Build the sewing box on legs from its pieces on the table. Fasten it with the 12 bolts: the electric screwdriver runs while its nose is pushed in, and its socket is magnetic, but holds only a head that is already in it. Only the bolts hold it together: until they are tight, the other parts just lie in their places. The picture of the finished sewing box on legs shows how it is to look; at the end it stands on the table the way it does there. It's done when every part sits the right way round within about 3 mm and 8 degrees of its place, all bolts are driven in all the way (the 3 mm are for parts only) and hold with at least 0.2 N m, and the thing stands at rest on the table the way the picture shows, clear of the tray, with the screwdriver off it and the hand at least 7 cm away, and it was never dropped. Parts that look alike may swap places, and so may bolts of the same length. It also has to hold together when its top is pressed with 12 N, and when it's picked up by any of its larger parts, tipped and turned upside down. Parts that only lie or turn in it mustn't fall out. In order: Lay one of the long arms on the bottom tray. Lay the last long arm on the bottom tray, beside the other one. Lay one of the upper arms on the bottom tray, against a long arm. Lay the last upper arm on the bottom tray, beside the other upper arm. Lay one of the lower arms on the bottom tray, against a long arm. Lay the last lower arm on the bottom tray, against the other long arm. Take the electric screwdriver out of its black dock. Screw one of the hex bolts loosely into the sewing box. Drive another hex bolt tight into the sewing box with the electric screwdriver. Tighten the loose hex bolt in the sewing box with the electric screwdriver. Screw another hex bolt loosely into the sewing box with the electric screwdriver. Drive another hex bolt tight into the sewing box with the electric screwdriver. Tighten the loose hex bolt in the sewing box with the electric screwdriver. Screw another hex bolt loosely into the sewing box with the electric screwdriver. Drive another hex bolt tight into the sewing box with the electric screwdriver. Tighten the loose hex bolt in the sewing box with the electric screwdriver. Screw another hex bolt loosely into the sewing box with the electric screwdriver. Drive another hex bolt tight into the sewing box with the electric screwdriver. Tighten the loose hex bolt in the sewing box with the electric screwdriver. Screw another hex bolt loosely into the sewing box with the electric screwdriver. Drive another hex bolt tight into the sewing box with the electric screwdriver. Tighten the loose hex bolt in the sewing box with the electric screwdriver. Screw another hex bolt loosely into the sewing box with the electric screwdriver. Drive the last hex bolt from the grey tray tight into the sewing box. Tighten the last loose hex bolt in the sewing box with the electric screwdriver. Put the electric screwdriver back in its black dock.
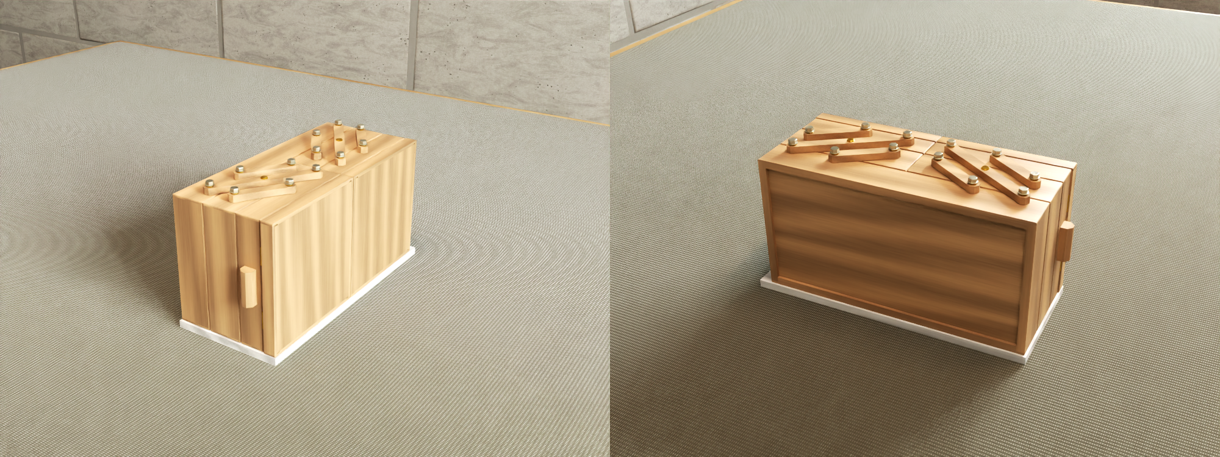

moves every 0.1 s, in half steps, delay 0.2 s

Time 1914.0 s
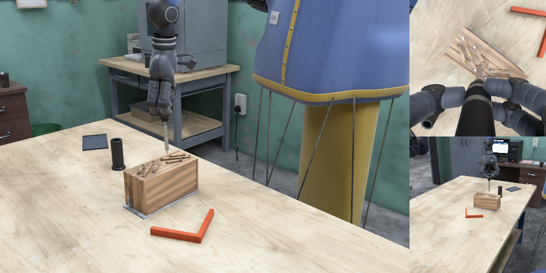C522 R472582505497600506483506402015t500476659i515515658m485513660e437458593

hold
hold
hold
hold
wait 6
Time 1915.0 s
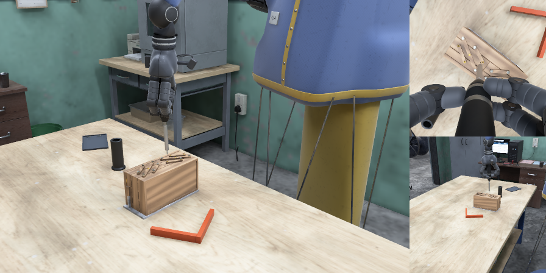C522 R472582505497600506483506402015t500476659i515515658m485513660e437458593

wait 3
R504500498
R504508496e508494490
R502514494e512488484
R502514492e512490484
R502508492500500500500
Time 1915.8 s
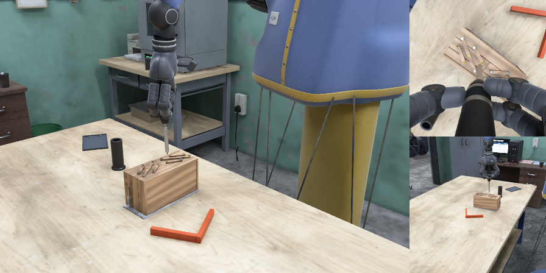C522 R472585504496600507483506402015t500476659i515515658m485513660e438456591

R502502498e504498494
R502498500
hold
hold
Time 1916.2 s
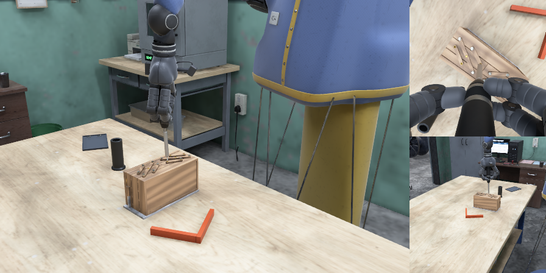C522 R472586503497600507483506402015t500476659i515515658m485513660e440455590

hold
hold
hold
hold
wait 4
